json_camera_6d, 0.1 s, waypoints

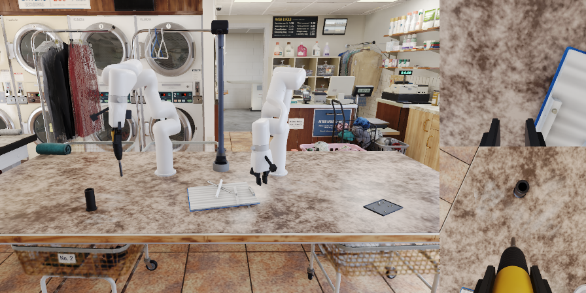R -442 -41 1273, -11 97 23, -47 -25 85, 35. L 203 158 1429, 6 97 25, -89 17 -42, 26. Camera 627, 0 -96 -27
{"right": {"position": [-0.442, -0.041, 1.273], "rotation": [-0.878, 0.012, -0.479, -0.466, -0.251, 0.848], "gripper": 0.035}, "left": {"position": [0.203, 0.158, 1.429], "rotation": [0.451, 0.197, -0.870, -0.890, 0.170, -0.423], "gripper": 0.026}}

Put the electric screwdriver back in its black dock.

{"right": {"position": [-0.469, -0.036, 1.267], "rotation": [-0.890, -0.008, -0.456, -0.440, -0.250, 0.863], "gripper": 0.000}, "left": {"position": [0.181, 0.159, 1.435], "rotation": [0.330, 0.227, -0.916, -0.942, 0.137, -0.305], "gripper": 0.026}}
